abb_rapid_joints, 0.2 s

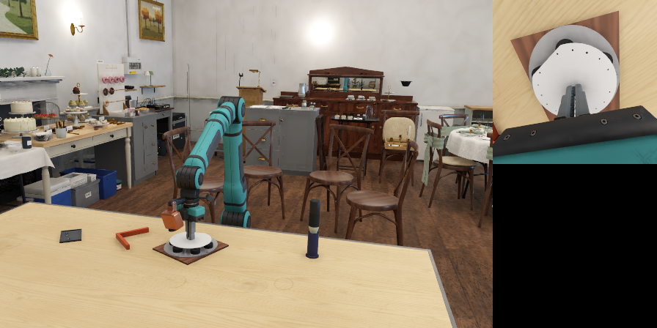R joints 25 4 111 0 64 24, 611 -257 48, 0 1 -100, 76 65 0, 5. Base. Camera 2099 -322 671, -96 17 -23, 18 98 2
MoveAbsJ [25.0,4.3,111.2,-0.1,64.3,24.4], vmax, fine, tool0;
g_MoveTo 4.6;
Set_base [0.0,0.0,0.0];

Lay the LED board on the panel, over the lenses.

MoveAbsJ [24.9,4.3,111.4,-0.1,64.0,24.4], vmax, fine, tool0;
g_MoveTo 0.0;
